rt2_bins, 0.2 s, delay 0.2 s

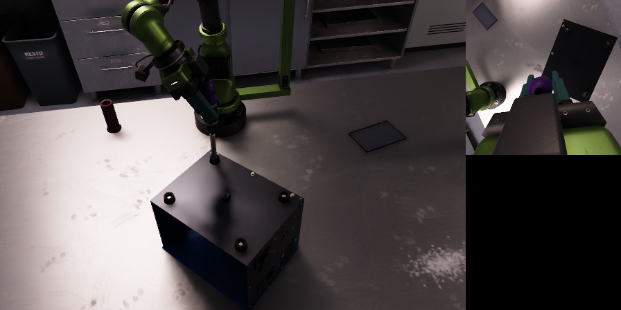R 373 -40 1091, 13 49 -86, 97 -26 0, 35. Camera 1039 -63 1587, -72 7 -69, 13 99 -4

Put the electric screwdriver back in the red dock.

0 128 129 133 128 128 128 255
